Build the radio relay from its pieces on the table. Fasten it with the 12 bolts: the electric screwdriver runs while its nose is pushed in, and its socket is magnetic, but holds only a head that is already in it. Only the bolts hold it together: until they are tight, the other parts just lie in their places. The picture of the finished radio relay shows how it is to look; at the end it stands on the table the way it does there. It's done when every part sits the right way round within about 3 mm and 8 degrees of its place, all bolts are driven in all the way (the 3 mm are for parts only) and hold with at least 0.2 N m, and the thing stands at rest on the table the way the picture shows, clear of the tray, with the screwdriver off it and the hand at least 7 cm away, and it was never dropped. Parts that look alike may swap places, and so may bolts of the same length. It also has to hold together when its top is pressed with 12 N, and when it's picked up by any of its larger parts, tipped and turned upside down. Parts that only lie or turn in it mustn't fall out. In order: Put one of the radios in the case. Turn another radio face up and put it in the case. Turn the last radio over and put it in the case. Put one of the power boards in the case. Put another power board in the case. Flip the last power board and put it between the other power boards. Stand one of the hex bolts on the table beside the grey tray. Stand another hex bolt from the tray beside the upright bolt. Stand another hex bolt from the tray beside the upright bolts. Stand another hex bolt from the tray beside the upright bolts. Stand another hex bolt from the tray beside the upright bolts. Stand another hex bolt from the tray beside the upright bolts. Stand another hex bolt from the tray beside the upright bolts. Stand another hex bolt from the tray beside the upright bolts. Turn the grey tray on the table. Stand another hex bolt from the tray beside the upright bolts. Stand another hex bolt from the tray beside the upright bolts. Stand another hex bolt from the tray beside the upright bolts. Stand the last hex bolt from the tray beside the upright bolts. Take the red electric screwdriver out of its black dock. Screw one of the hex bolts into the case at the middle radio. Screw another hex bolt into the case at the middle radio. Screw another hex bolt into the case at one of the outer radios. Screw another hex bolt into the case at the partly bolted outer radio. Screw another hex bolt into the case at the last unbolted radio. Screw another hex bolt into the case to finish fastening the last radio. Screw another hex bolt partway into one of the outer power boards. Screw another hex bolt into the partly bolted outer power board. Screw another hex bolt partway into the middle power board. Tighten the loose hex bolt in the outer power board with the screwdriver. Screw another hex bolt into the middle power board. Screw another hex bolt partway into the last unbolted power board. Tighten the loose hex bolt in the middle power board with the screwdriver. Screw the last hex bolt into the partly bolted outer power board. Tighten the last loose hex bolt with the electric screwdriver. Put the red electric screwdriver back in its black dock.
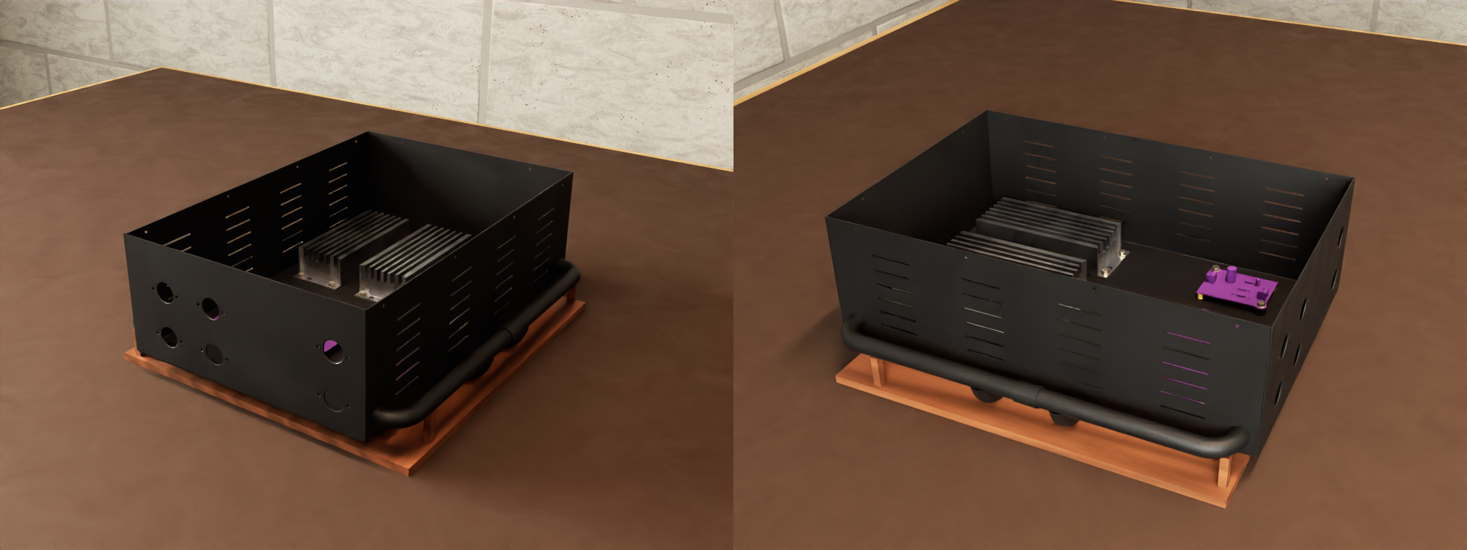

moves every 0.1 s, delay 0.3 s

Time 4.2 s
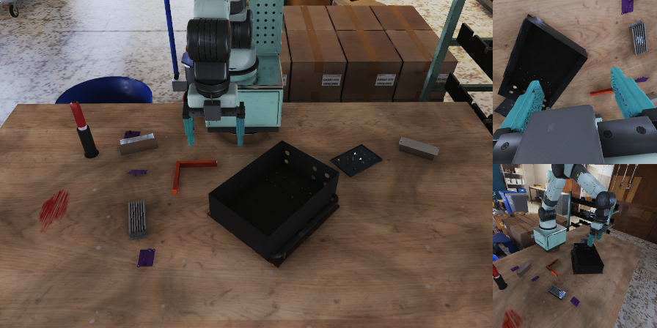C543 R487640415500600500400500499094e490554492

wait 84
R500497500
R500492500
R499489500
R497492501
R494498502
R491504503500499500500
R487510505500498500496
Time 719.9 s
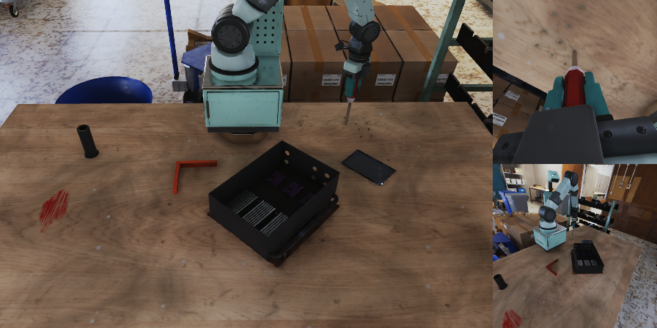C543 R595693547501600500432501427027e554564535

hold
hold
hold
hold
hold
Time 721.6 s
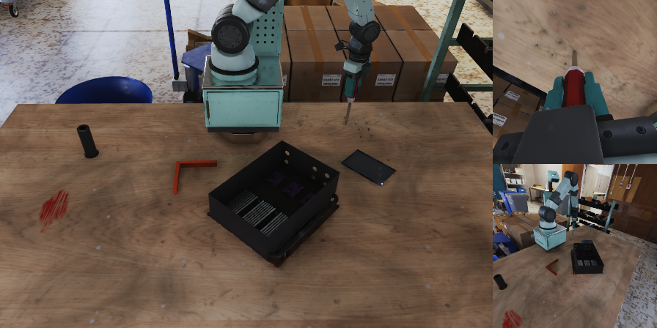C543 R595693547501600500432501427027e554564535

R500500500
R500494499
R500486498500501500500
R501482493500503500500
R501481487500505500500
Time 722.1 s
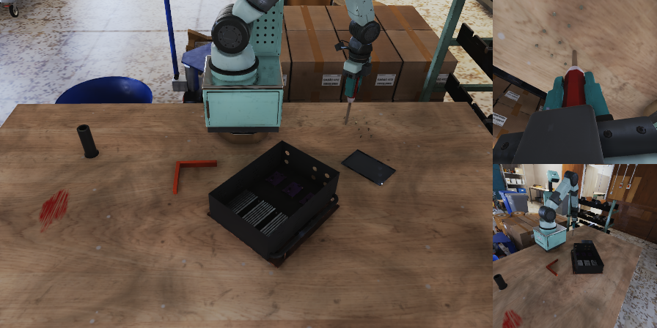C543 R595693547501600500432501427027e554564535

R500481479500507500500
R500477471500509500500e482488483
R500473464500512500500
R500470460500513500500
R501467455500515500500
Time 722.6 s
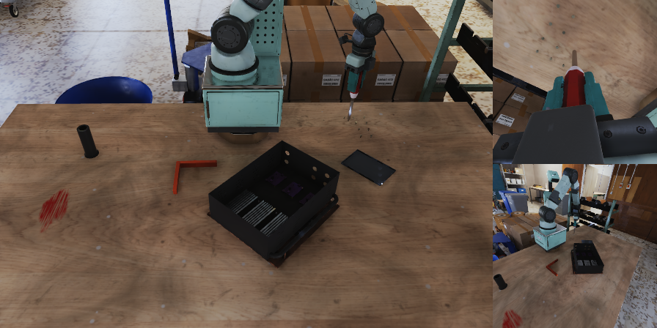C543 R595684540501600500426501433027e548559532

R501466454500515500500
R500467453499516500500
R499469452499516500500
R496473449500517500500
R492476447500517500500
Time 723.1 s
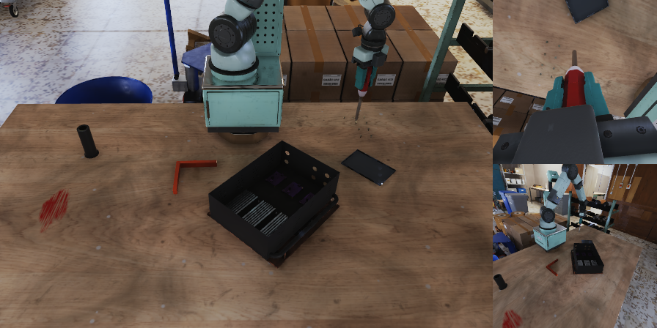C543 R595668519501600500412501453027e537553524

R486484447500517500500
R481491446499518500500
R478496448500518500500
R476498448500518500500
R476499449500517500500
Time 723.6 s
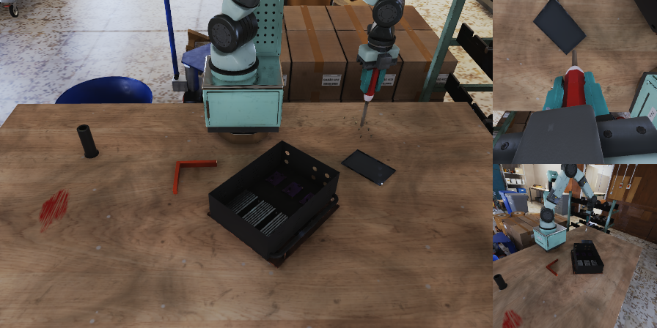C543 R590656492501600500402501481027e529550519

R476500449500517501500
R473500449500518501500
R470501451499518500500
R466503457499517500500
R462505459500517500500
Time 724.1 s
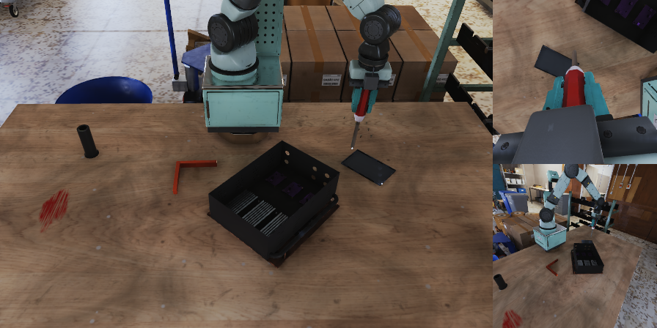C543 R578656466500600500401500513027e526551510

R459505461500517500500
R459505464500516500500
R458505464499516500500
R462504466500515500500
R467506470500514500500
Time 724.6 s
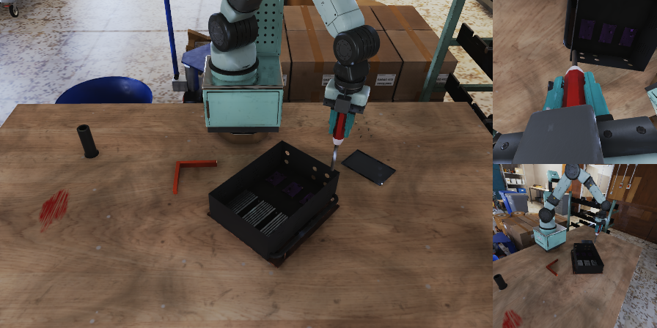C543 R559658444500600500409500542027e522554502

R472509474500511501500
R476515479500509501500
R480520483500507500500
R486527488499505500500
R492532493499503500500
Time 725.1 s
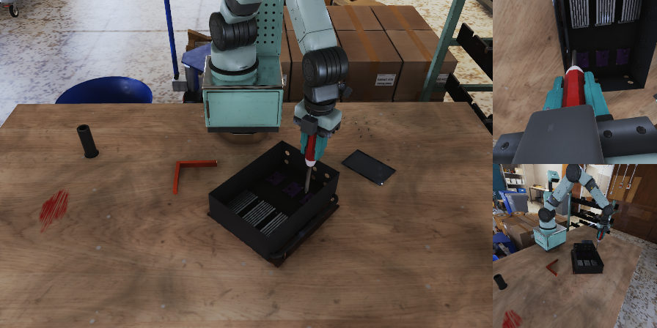C543 R542662429500600500422500563027e518557493

R497534497
R499532498
R501527499
R500521501
R500512501
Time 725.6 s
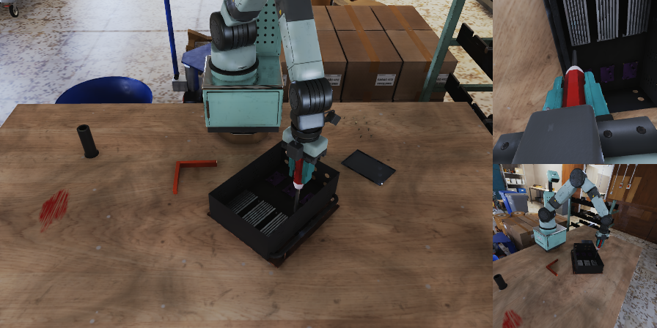C543 R536677424500600499426500568027e518564484

hold
hold
hold
hold
hold
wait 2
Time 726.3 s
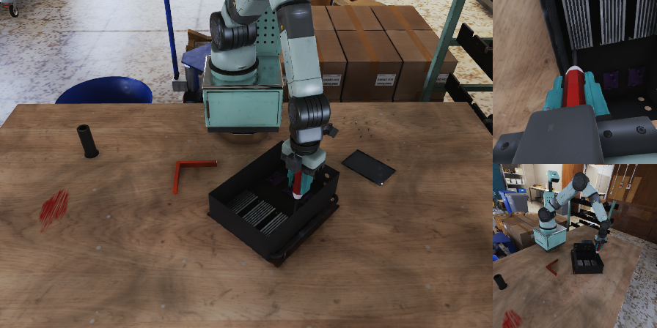C543 R537685424500600499426500568027e520568480

hold
hold
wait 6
R499501500
R498503499
R497505499
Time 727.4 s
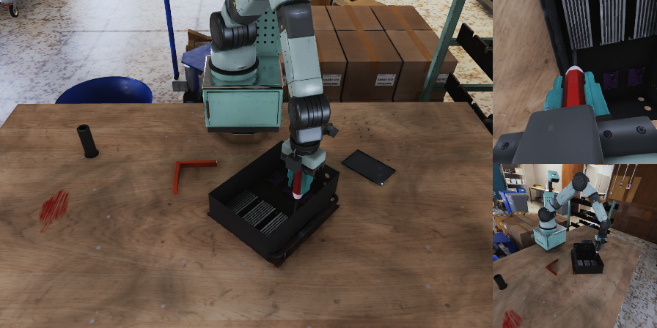C543 R537685424500600499426500568027e520568480

R498504499
R500502500
hold
hold
hold
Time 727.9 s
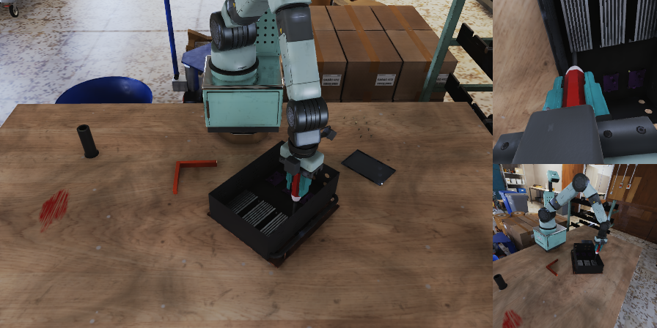C543 R536687424500600499426500568027e520569479

hold
hold
hold
hold
hold
R499499500
hold
R499499500
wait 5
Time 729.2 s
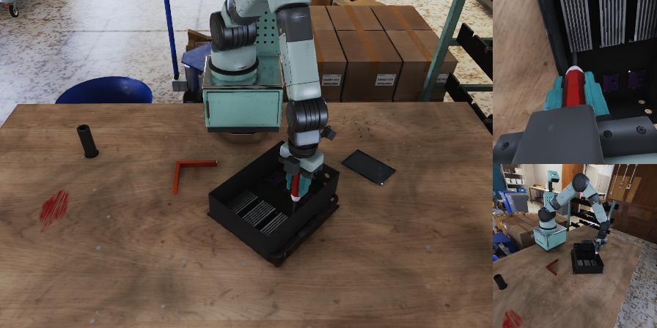C543 R536687424500600499426500568027e520569479

hold
hold
R500500500
hold
hold
R500500500
hold
R500501500
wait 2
R500500500
hold
R500500500
R500500500
hold
R500500500
R500501500
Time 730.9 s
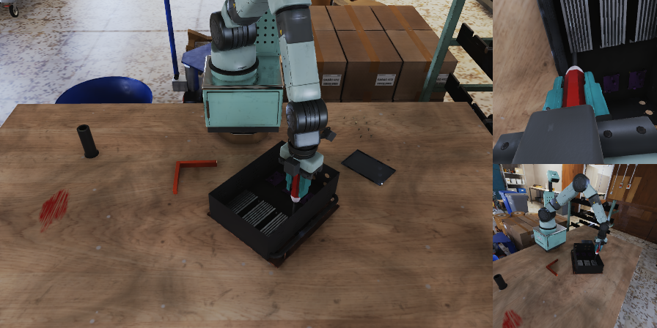C543 R536688424500600499426500568027e520570479

hold
hold
R500500500
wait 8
Re505501501
hold
R500500500
